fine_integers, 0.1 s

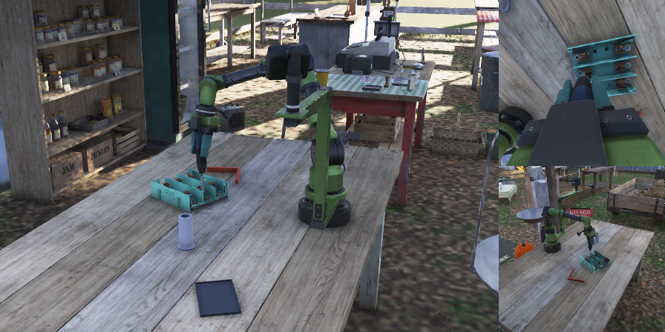R 421 29 182, 9 22 -97, 92 -40 -1, 37. Camera -346 1702 771, 32 -89 -33, -94 -34 1
42112,2892,18158,-24982,-16352,-2967,3748

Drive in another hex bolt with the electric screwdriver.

42094,2879,17837,-25018,-16372,-2999,2754
